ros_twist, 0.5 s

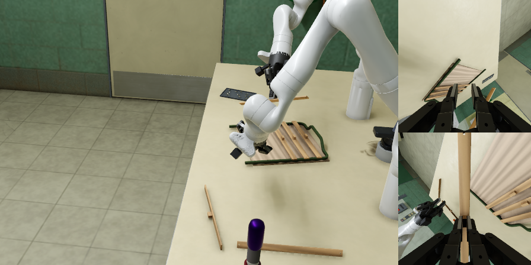R 441 -19 209, 10 71 -70, -60 -51 -61, 7. L 508 230 142, 5 -72 -69, 78 -41 48, 26. Camera 543 1535 884, 9 -87 -48, -99 -12 3

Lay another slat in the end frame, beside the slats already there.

right_twist: {linear: {x: -0.007, y: 0.000, z: -0.070}, angular: {x: -0.43, y: 0.20, z: -0.35}}
right_gripper: {position: 0.000}
left_twist: {linear: {x: 0.056, y: 0.084, z: -0.025}, angular: {x: 0.34, y: 0.26, z: 0.37}}
left_gripper: {position: 0.026}
